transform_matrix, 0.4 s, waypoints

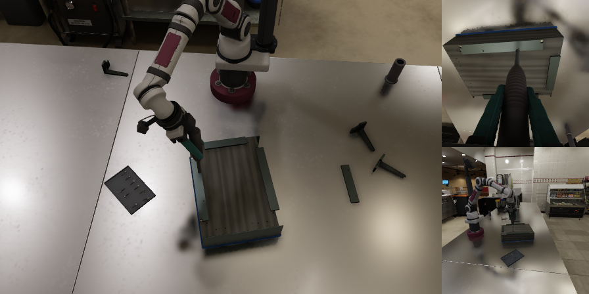R 424 -70 221, -1 41 -91, -100 -7 -2, 32. Camera 981 36 1108, -54 -5 -84, -8 100 0
matrix: 0.067 -0.998 -0.013 0.424 -0.910 -0.066 0.410 -0.070 -0.410 -0.015 -0.912 0.221; gripper: 0.032

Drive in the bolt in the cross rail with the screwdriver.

matrix: 0.060 -0.998 -0.029 0.422 -0.907 -0.066 0.415 -0.069 -0.416 0.002 -0.909 0.217; gripper: 0.000
